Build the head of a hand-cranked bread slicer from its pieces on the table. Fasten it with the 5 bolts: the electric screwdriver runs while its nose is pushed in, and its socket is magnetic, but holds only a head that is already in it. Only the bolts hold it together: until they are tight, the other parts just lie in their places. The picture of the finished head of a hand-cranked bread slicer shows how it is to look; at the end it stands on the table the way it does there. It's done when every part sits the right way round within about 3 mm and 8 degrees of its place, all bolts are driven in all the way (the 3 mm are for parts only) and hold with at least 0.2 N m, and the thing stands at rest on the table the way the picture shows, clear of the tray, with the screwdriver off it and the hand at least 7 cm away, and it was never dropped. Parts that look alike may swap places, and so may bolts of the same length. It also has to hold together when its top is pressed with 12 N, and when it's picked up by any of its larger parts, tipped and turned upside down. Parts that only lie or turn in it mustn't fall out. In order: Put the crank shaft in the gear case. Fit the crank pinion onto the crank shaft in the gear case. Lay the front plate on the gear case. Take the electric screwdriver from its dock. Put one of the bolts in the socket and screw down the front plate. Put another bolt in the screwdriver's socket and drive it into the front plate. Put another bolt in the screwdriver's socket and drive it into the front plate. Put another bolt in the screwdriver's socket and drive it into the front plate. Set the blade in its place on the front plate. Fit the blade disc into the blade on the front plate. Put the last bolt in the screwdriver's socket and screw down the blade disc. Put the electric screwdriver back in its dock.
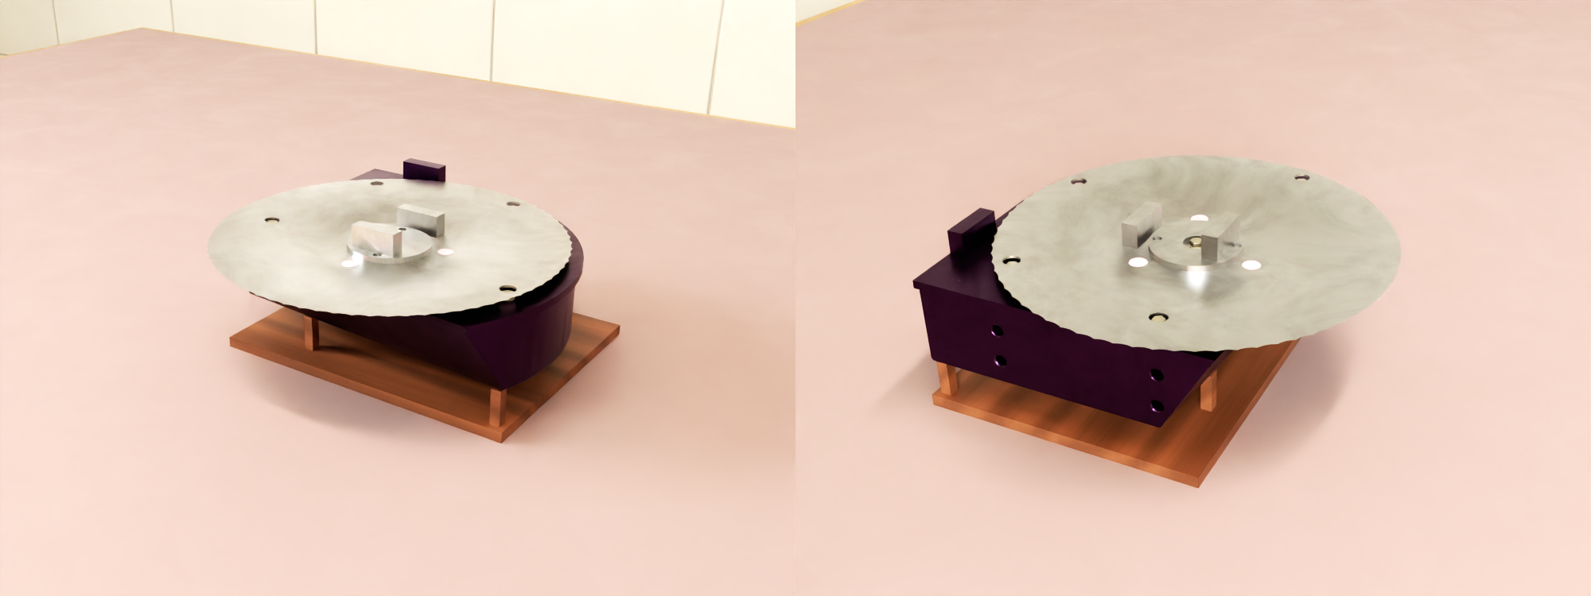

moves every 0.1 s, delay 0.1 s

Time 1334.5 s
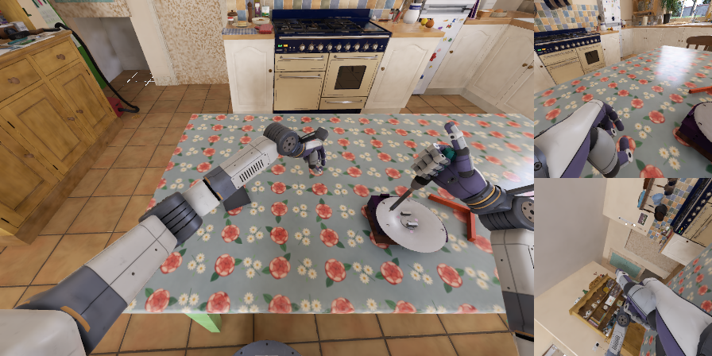C547 R583570331405470492497484599000t566594580i522540568m505538566r489535563l473535564e611619236 L546620373549585479459501409004t517467606i518439608m506457574r490460566l479461559e449596309

R541508498501504501500m500502495
R536512498500504501500e495505504
R527516498500503501500
R513518498
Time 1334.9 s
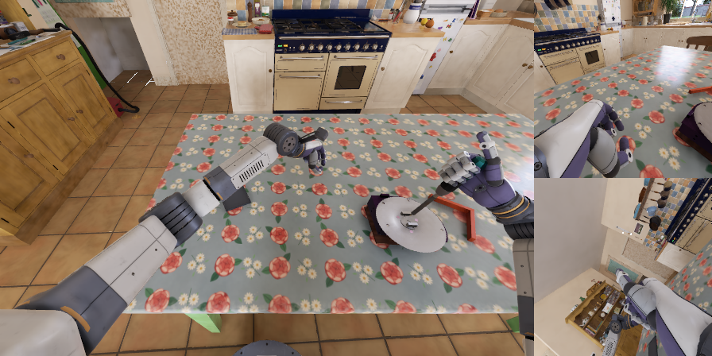C547 R599575330405468498503484599000t566594580i522539568m505538566r489535563l473535564e611619236 L546620373549584479459501409004t517467606i518439608m506457574r490460566l479461559e449596309

R503515499
R499509499
R499502500
hold
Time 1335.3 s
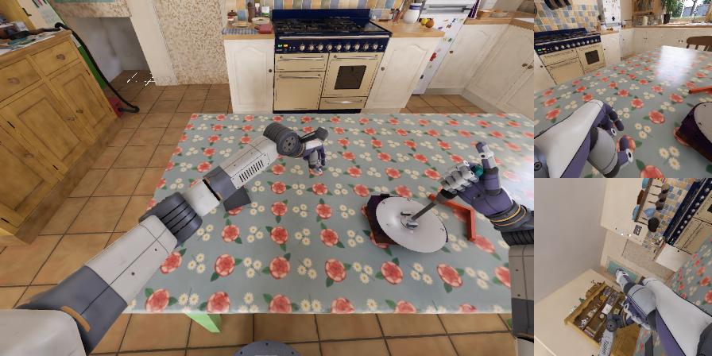C547 R601580330405467498504484599000t566594580i522539568m505538566r489535563l473535564e609621236 L546620373549584479459501409004t517467606i518439608m506457574r490460566l479461559e449596309

hold
hold
hold
hold
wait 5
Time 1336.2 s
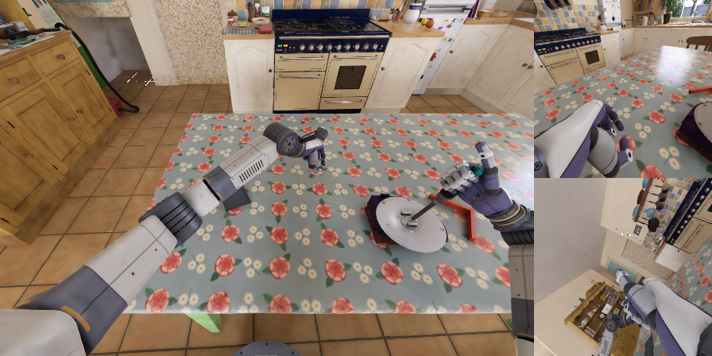C547 R601580330405467498504484599000t566594580i522539568m505538566r489535563l473535564e609621236 L546620373549584479459501409004t517467606i518439608m506457574r490460566l479461559e449596309

hold
hold
hold
hold
Ri501501496
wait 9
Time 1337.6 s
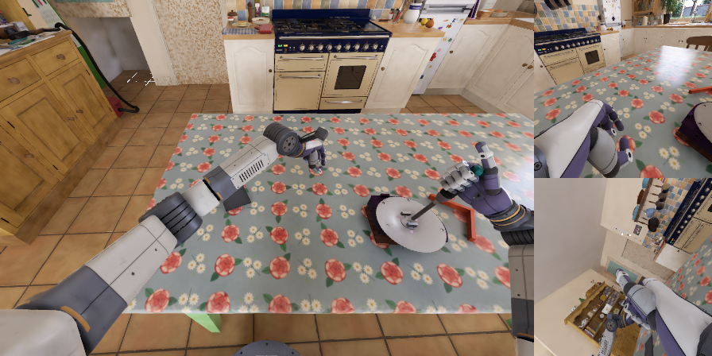C547 R601580330405467498504484599000t566594580i522539568m505538566r489535563l473535564e609621236 L546620373549584479459501409004t517467606i518439608m506457574r490460566l479461559e449596309

hold
hold
hold
hold
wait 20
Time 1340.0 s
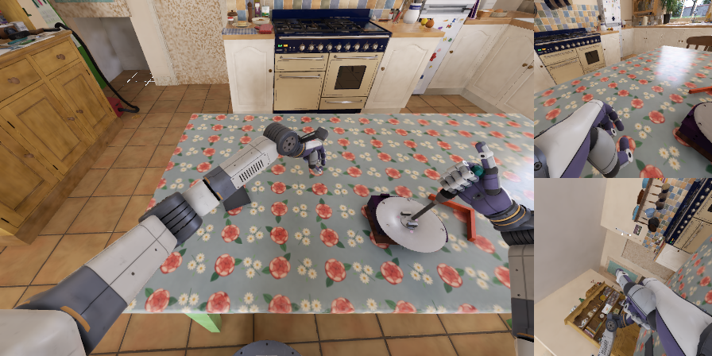C547 R601580330405467498504484599000t566594580i522539568m505538566r489535563l473535564e609621236 L546620373549584479459501409004t517467606i518439608m506457574r490460566l479461559e449596309

hold
hold
hold
hold
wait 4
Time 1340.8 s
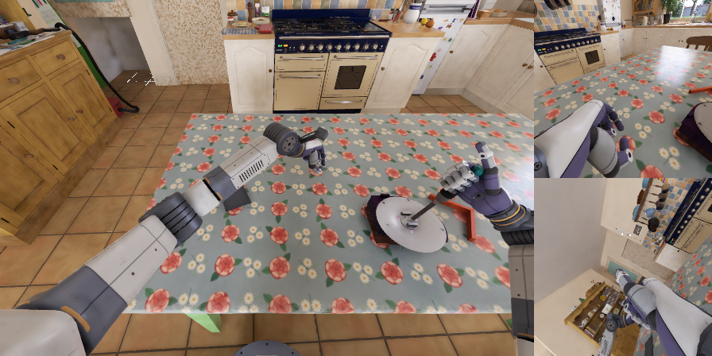C547 R601580330405467498504484599000t566594580i522539568m505538566r489535563l473535564e609621236 L546620373549584479459501409004t517467606i518439608m506457574r490460566l479461559e449596309

hold
hold
hold
hold
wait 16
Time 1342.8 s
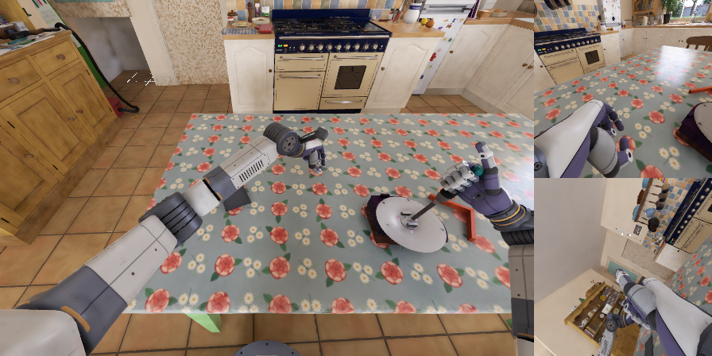C547 R601580330405467498504484599000t566594580i522539568m505537566r489535563l473535564e609621236 L546620373549584479459501409004t517467606i518439608m506457574r490460566l479461559e449596309

hold
hold
hold
hold
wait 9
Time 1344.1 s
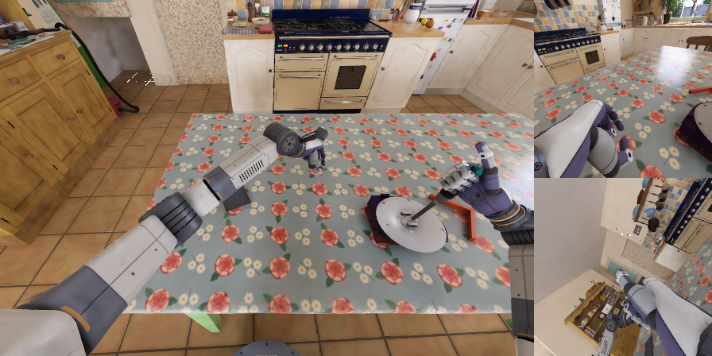C547 R601580330405467498504484599000t566594580i522539568m505537566r489535563l473535564e609621236 L546620373549584479459501409004t517467606i518439608m506457574r490460566l479461559e449596309

hold
hold
hold
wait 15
R500502501
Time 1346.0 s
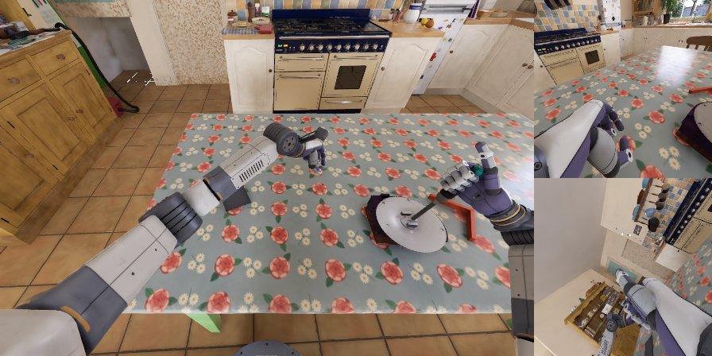C547 R601580330405467498504484599000t566594580i522539568m505537566r489535563l473535564e609621236 L546620373549584479459501409004t517467606i518439608m506457574r490460566l479461559e449596309

R500504501
R500504501
hold
hold
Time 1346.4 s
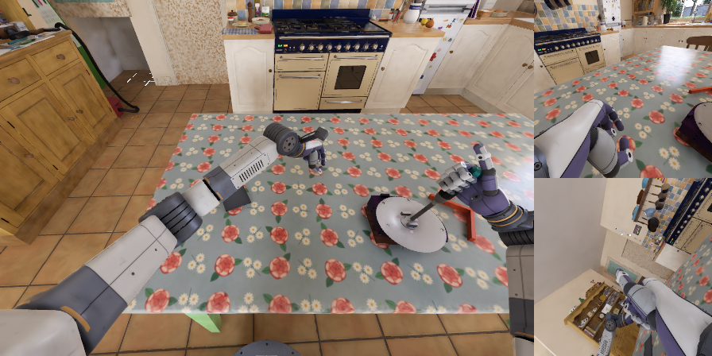C547 R601581330405467498504484599000t566594580i522539568m505537566r489535563l473535564e609621236 L546620373549584479459501409004t517467606i518439608m506457574r490460566l479461559e449596309

hold
hold
hold
hold
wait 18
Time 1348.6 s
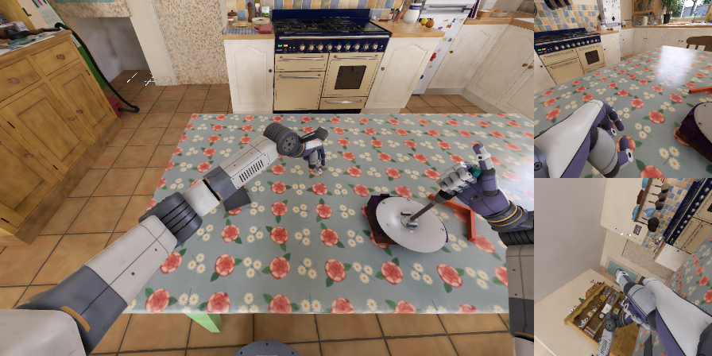C547 R601581330405467498504484599000t566594580i522539568m505537566r489535563l473535564e609621236 L546620373549584479459501409004t517467606i518439608m506457574r490460566l479461559e449596309

hold
hold
hold
hold
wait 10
